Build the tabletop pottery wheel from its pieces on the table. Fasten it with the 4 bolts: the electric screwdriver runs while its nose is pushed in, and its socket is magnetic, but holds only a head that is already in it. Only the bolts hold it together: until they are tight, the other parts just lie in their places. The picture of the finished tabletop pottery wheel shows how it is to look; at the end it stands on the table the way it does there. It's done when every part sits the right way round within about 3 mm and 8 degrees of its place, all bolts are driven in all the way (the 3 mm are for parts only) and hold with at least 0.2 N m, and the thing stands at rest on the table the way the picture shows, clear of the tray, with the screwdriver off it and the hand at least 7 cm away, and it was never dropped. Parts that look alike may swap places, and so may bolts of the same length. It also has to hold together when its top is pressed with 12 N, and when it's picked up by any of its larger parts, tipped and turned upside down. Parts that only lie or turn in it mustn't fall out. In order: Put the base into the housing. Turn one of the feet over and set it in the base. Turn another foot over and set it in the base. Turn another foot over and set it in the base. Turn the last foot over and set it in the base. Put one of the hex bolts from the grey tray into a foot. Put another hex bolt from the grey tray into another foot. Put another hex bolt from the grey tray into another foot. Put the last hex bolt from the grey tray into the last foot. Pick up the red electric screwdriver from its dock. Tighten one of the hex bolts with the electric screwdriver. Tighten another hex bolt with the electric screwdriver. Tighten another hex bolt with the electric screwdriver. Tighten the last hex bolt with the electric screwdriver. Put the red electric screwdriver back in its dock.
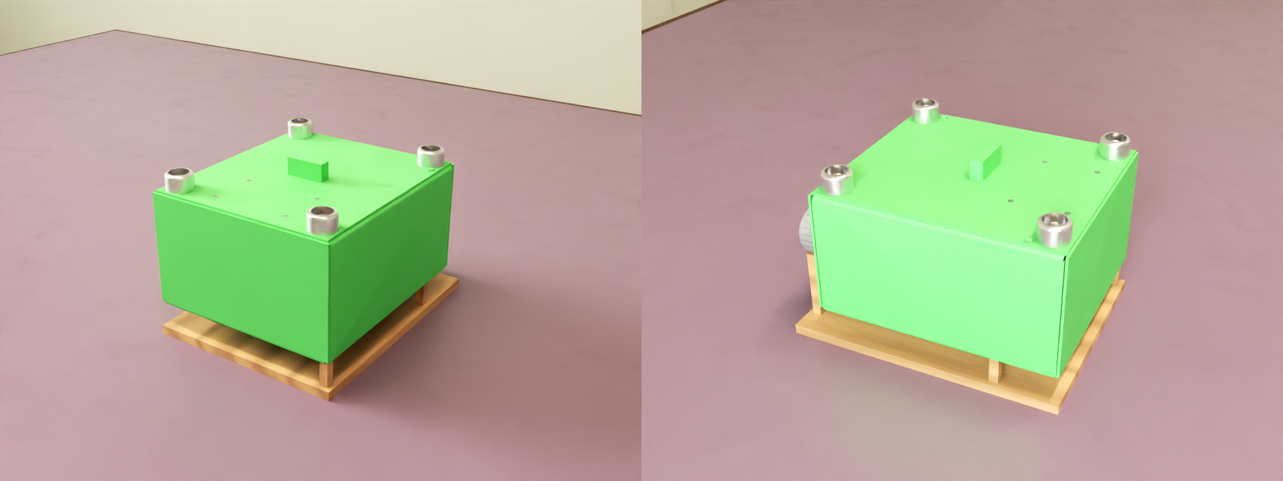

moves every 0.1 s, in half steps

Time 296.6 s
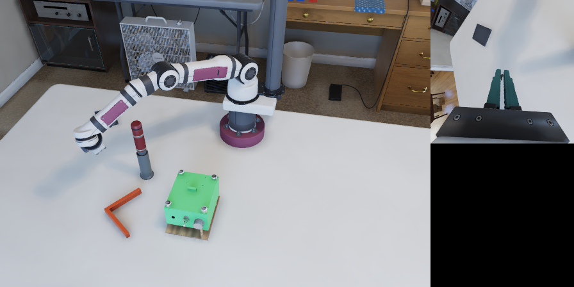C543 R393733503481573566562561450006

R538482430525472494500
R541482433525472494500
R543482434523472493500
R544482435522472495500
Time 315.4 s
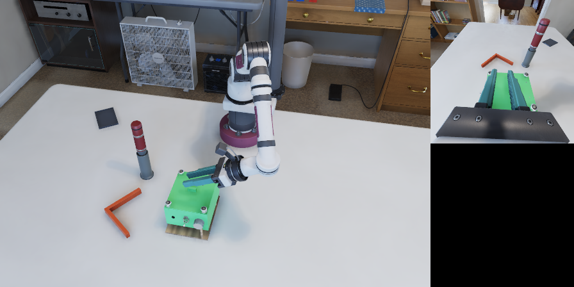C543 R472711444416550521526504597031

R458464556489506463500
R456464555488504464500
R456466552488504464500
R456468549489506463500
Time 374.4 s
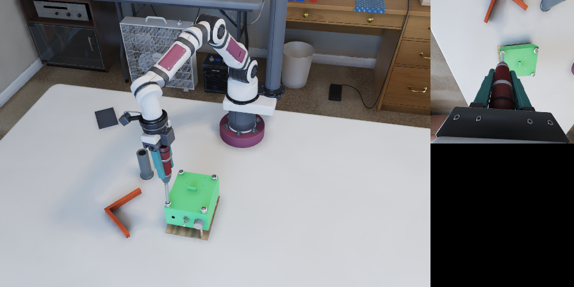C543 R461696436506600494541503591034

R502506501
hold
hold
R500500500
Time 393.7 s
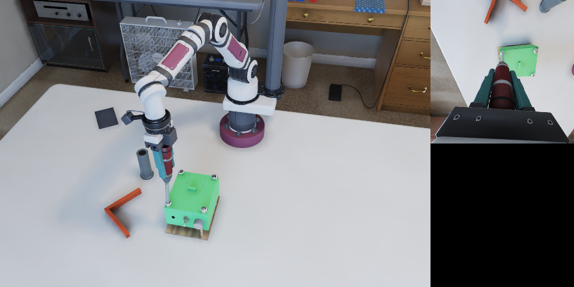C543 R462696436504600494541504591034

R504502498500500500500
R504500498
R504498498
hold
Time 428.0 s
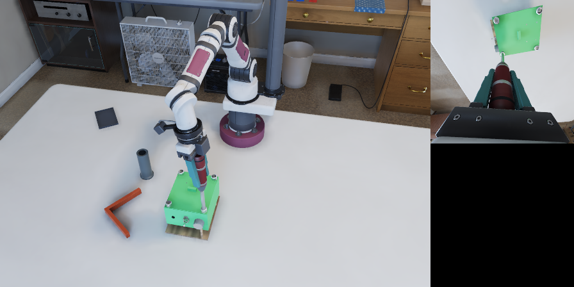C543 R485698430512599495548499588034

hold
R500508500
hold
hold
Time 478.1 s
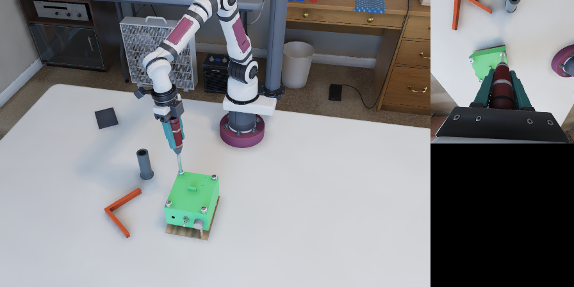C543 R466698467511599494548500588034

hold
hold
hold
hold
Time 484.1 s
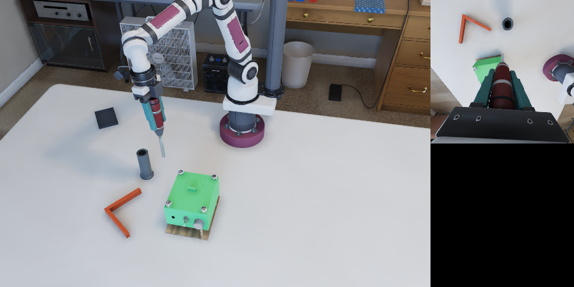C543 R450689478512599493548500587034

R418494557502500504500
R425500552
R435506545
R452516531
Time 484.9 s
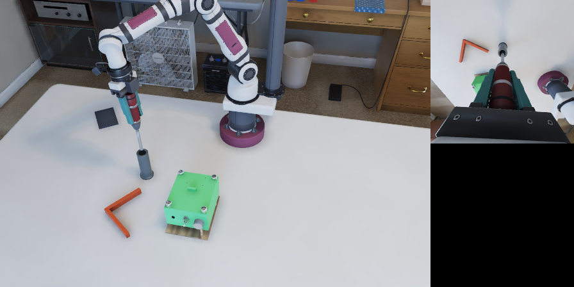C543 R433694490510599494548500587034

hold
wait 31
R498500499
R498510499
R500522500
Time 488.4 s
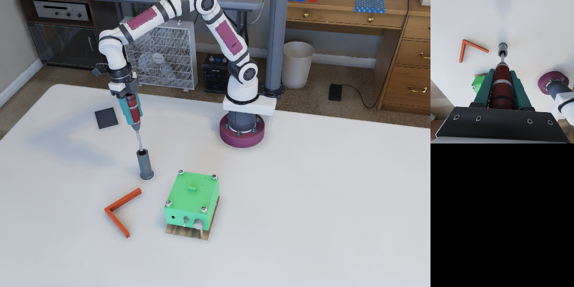C543 R432695490510599494548500587034

R500536500
R500544500
R502554501
R503564500
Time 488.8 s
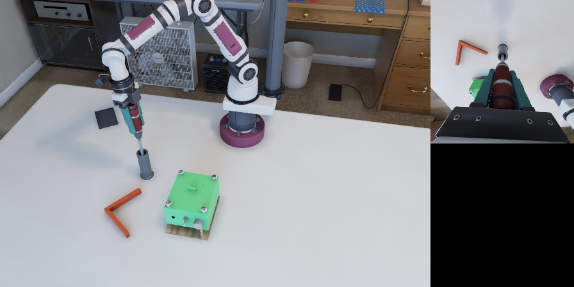C543 R433705490510599494548500588034

R503566500
R502562501
R499548502
R499534502
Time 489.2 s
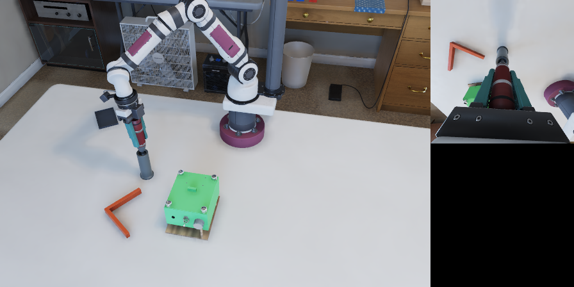C543 R433719490510599494548500588034

R499524502
R500518500
R500508500
hold
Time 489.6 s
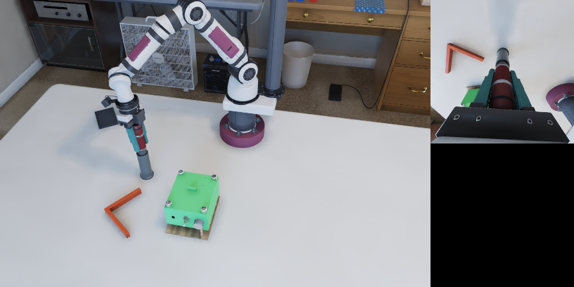C543 R433723490510599494548501588034

hold
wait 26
R502502501503500500518
hold
hold
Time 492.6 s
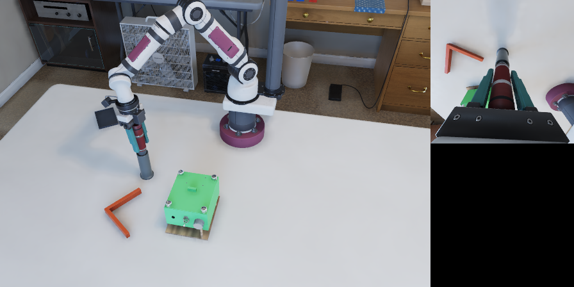C543 R433723490510599494548500588047

R500502500500500500500
hold
hold
R500496500
R500486500
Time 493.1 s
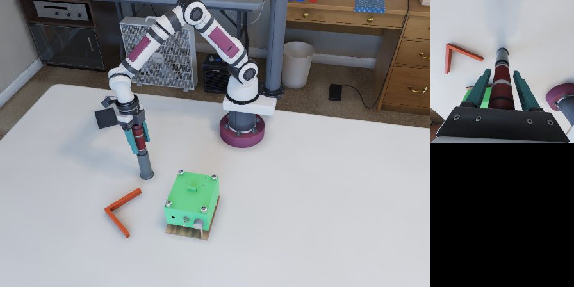C543 R433723490510599494548500588052

R500472500
R500454500
R500438500
R500430500
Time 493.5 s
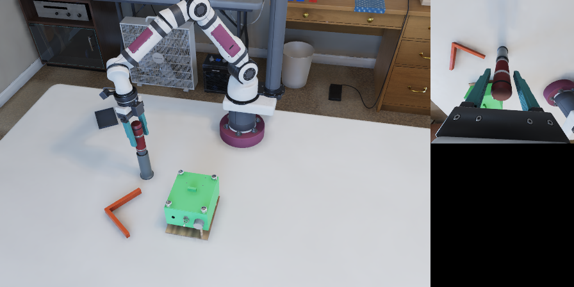C543 R433714490509599494548501588052

R500428500
R498436499
R497448500
R499464502
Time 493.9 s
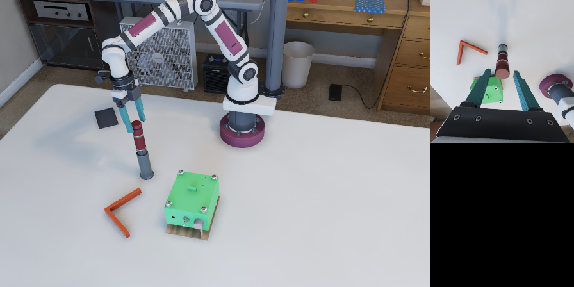C543 R432700490509599494548501587052

R500478500
R500490500
hold
hold
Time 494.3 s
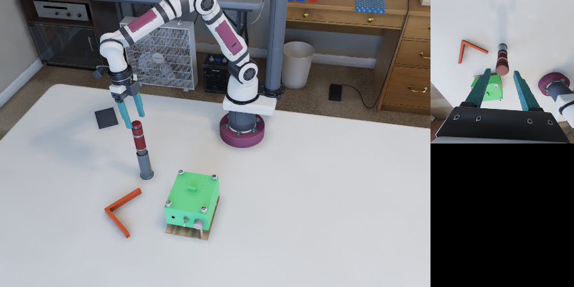C543 R432697490509599494548500588052

hold
hold
hold
hold
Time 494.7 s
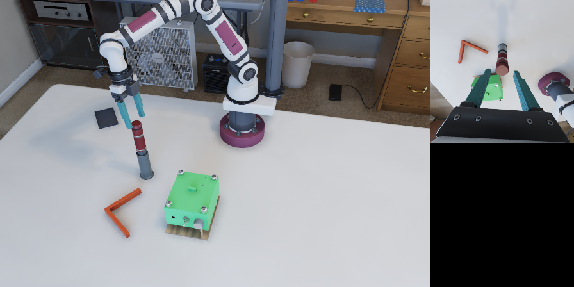C543 R432697490510599494548500588052

hold
hold
hold
hold
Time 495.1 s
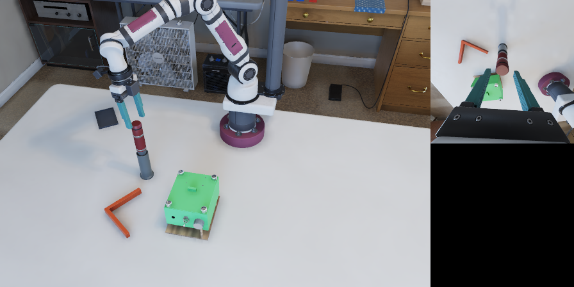C543 R432697490510599494548500588052

done
